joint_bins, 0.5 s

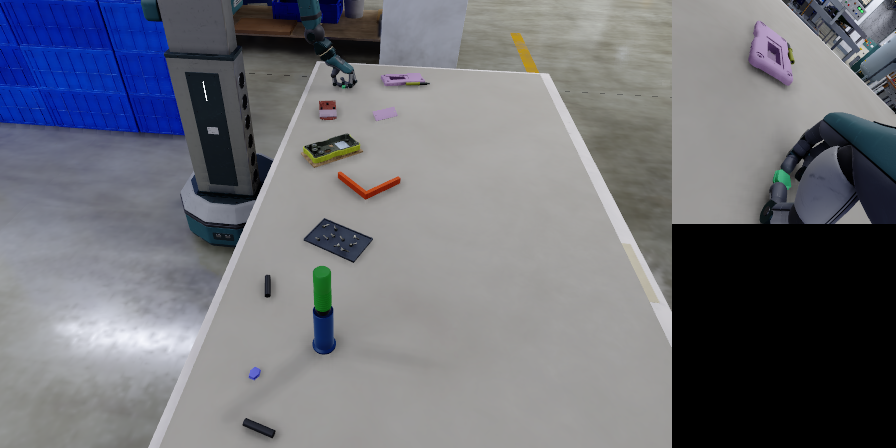R joints 101 64 105 -26 0, -29 -529 756, 0 0 -100, -20 -98 0, 6, tips 18 31 107, 18 60 108, 7 43 74. Torso joints 710. Base. Camera -1743 -731 1551, 74 10 -66, 13 -99 0

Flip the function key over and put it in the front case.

128 128 128 128 128 0 129 134 125 129 123 125 128 128 125 128 128 128 128
